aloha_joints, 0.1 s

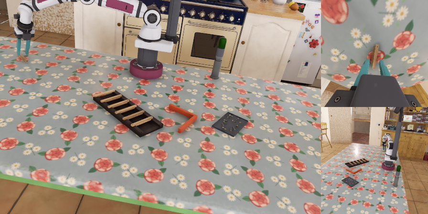R joints 78 73 41 -31 63 -136, 86 -616 37, -14 -27 -95, 75 -65 8, 29. Camera 1395 191 644, -86 -6 -51, -13 98 12
[1.357, 1.265, 0.713, -0.535, 1.100, -2.374, 0.36]

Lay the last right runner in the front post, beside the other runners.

[1.346, 1.271, 0.707, -0.573, 1.115, -2.349, 0.36]
